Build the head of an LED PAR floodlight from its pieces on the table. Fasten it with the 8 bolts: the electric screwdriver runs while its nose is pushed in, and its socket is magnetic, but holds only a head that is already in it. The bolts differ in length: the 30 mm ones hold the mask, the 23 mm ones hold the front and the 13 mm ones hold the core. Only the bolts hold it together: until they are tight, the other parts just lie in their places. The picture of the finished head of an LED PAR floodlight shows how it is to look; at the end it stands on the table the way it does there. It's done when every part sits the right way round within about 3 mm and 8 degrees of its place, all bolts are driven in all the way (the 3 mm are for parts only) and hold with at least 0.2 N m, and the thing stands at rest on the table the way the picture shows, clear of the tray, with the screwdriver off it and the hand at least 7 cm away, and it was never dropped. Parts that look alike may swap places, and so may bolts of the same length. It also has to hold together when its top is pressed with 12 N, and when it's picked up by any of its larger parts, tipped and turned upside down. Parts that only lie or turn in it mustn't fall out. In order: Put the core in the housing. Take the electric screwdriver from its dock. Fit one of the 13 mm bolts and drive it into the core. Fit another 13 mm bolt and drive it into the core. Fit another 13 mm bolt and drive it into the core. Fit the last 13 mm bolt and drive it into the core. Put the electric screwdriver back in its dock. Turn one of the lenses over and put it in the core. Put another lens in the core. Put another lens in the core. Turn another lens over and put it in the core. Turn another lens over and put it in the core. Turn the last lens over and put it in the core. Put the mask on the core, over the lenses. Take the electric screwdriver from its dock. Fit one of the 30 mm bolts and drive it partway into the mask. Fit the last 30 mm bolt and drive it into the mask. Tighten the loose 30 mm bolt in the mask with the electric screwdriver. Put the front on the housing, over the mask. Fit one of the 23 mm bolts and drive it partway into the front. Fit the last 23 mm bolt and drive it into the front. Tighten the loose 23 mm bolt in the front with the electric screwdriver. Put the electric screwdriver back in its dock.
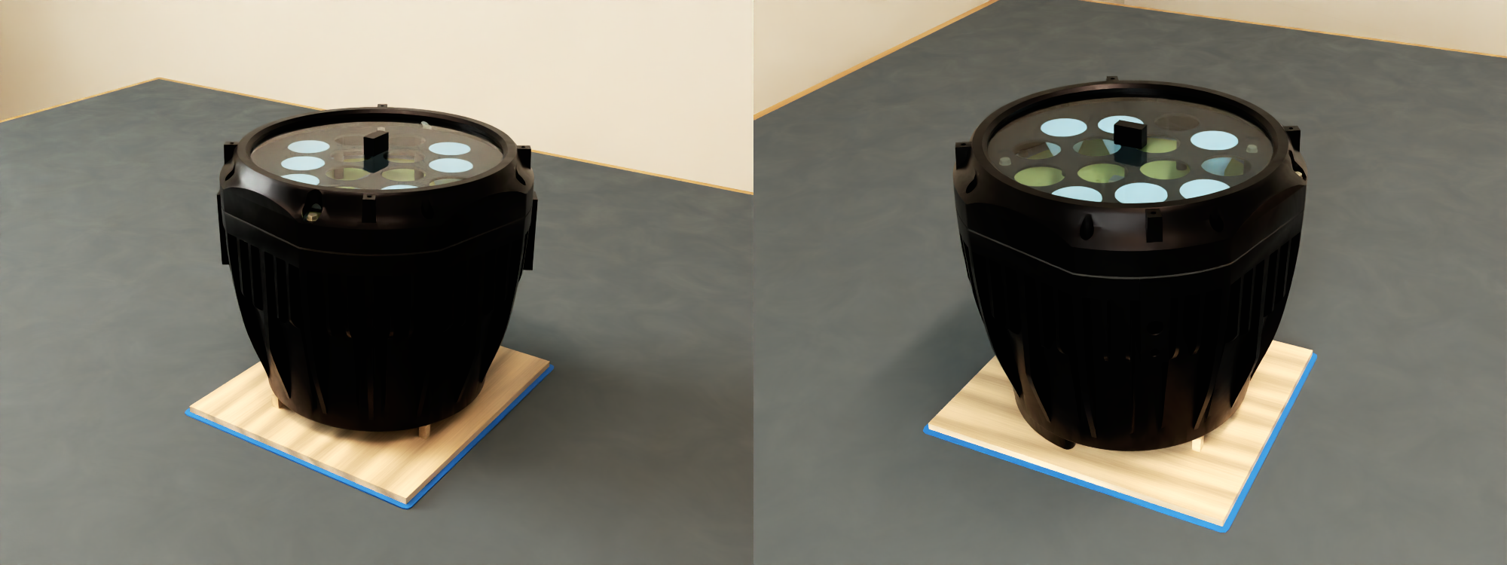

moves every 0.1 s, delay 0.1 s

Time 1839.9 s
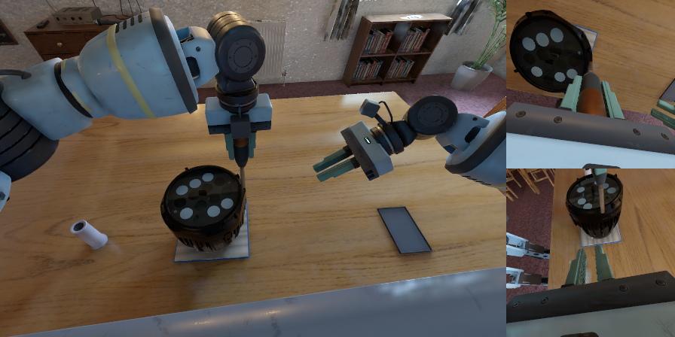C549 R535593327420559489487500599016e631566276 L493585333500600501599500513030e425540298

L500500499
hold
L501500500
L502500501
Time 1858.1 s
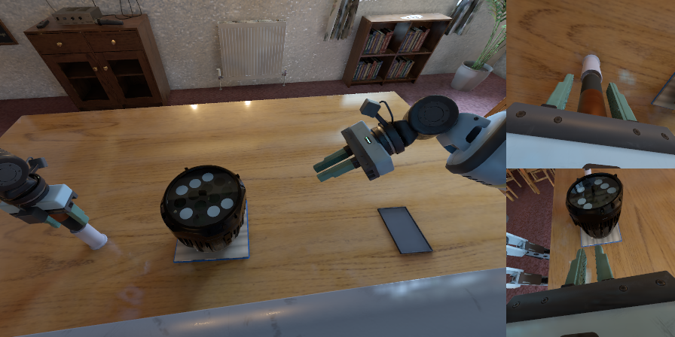C549 R535593327420559489487500599016e631566276 L384628315500600502599500512055e360557243

L500486499
L500479499
L500471499
L498465500e498487498
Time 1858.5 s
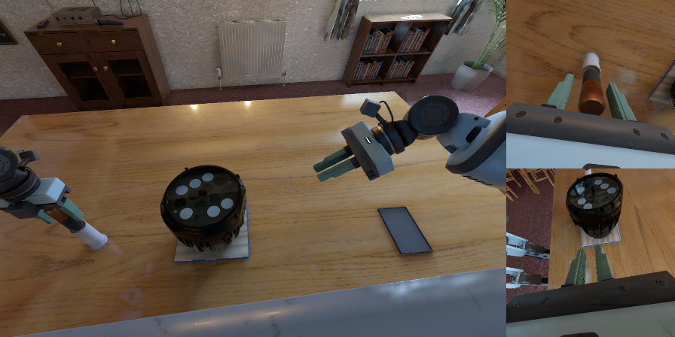C549 R535593327420559489487500599016e631566276 L384621315500600502599500512055e359555242

L498465500
L501470500
L502478500
L501484500
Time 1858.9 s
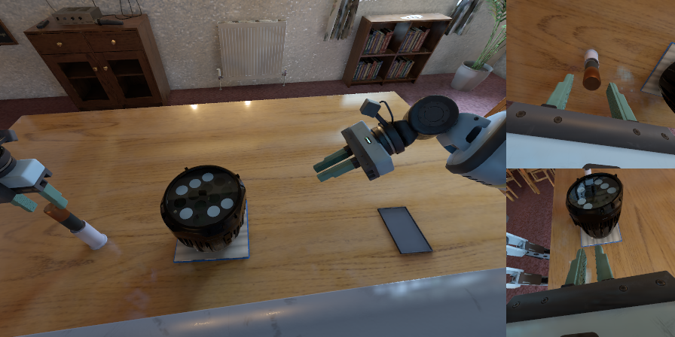C549 R535593327420559489487500599016e631566276 L384607315500600502599500512055e359551241

L500491500
hold
hold
L500500500
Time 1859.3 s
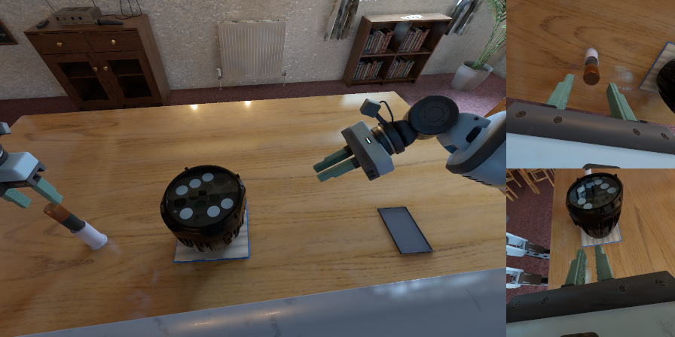C549 R535593327420559489487500599016e631566276 L384603315500600502599500512055e359550241

hold
hold
hold
hold
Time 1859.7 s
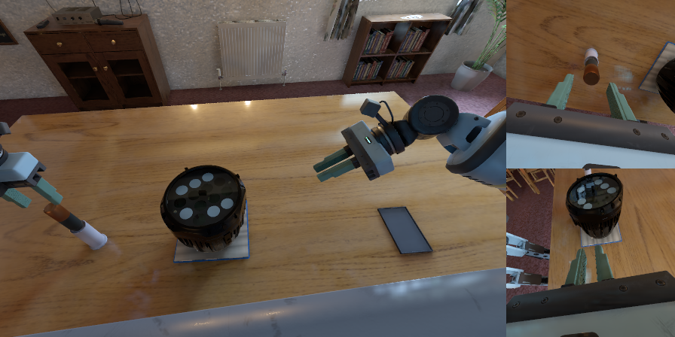C549 R535593327420559489487500599016e631566276 L384603315500600502599500512055e359550241

hold
hold
hold
hold
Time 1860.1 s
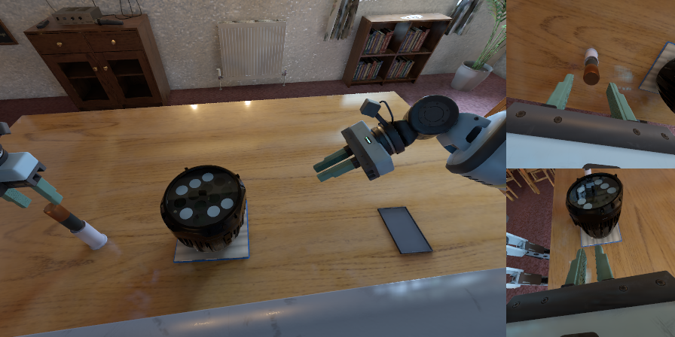C549 R535593327420559489487499599016e631566276 L384603315500600502599500512055e359550241

done
